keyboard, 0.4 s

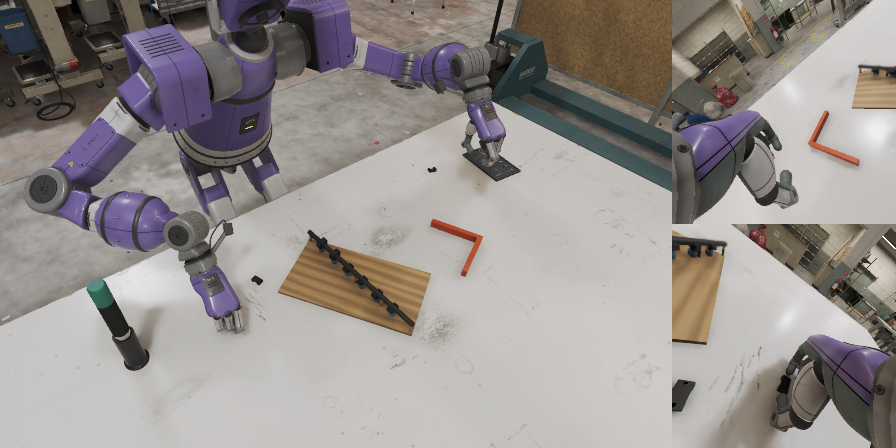R -219 839 573, 0 100 0, 56 0 -83, 19, tips 16 23 106, 17 70 107, 6 43 74, -10 40 66. L 343 664 918, 0 100 0, -46 0 89, 20, tips 16 -23 106, 17 -71 107, 6 -44 74, -10 -41 66. Base. Camera 1596, 0 69 72, 100 -1 0

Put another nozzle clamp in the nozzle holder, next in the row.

R> f2
